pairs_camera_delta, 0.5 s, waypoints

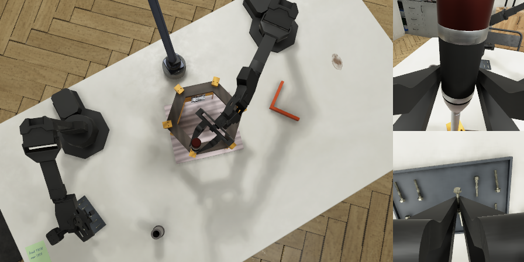R -425 340 1327, -1 18 98, 58 80 -14, 2. L -3 52 1097, -69 71 12, -70 -70 13, 30. Camera 1414, 0 -19 -98

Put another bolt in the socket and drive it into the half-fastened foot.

R: position x=+7 y=-8 z=-13 rotation rx=+0.3 ry=+0.8 rz=+0.7 grip=-2 | L: position x=-1 y=+1 z=+0 rotation rx=+0.1 ry=+0.0 rz=+0.0 grip=-5
